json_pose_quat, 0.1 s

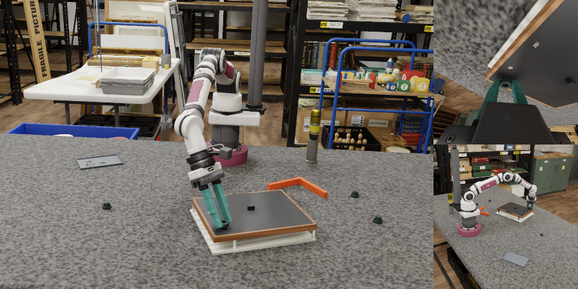R 602 13 68, 32 38 -87, -78 63 -1, 24. Camera 1596 27 608, -94 -3 -33, -5 100 4
{"arm": {"position": [0.602, 0.013, 0.068], "rotation": [0.235, -0.416, 0.872, 0.108], "gripper": 0.024}}

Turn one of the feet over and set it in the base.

{"arm": {"position": [0.603, 0.012, 0.071], "rotation": [0.235, -0.412, 0.874, 0.107], "gripper": 0.020}}
